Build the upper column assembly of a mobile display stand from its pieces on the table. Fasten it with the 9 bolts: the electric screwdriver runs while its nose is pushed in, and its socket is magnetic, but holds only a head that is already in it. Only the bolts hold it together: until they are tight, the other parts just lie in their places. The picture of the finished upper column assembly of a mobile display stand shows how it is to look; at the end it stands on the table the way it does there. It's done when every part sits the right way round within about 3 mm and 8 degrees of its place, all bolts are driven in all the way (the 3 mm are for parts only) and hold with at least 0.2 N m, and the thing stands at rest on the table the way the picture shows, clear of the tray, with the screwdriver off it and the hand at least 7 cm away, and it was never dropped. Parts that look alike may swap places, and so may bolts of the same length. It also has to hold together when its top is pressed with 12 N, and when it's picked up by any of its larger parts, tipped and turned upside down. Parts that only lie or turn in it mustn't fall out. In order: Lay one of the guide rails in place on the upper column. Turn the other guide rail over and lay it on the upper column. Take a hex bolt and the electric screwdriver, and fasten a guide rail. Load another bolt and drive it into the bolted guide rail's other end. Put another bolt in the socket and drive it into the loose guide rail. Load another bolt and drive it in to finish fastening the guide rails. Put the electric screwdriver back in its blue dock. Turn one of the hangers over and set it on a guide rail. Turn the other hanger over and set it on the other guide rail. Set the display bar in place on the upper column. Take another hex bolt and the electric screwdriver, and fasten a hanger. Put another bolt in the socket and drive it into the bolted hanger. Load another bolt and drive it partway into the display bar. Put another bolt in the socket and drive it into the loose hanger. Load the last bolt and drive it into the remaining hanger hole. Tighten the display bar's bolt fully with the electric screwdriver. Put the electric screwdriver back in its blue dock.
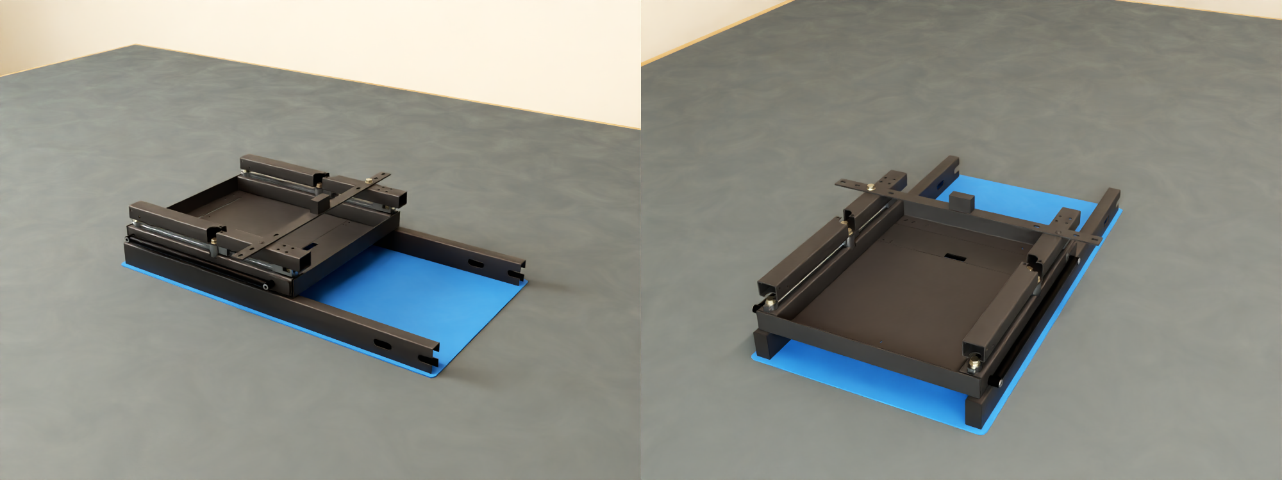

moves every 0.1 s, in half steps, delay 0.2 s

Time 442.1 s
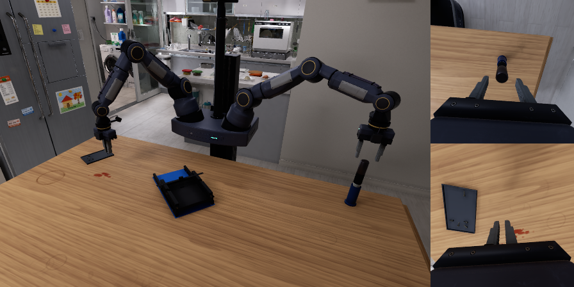C528 R366661531500600500583500444012e406540556 L655623462500600500593500462060e607550523

R424510540500590500500
R424510540498590501500
R422508540500594500500
R426508539500588500500
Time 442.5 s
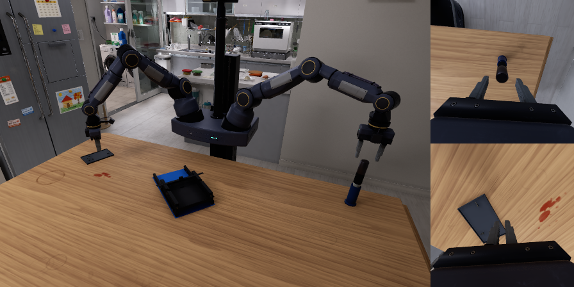C528 R349663540500600500523500403012e399549554 L655623462500600500593500462060e607550523

R430512538501584502500
R439520534501572502500e473552493
R457530524498552501500
R475536515498530501500
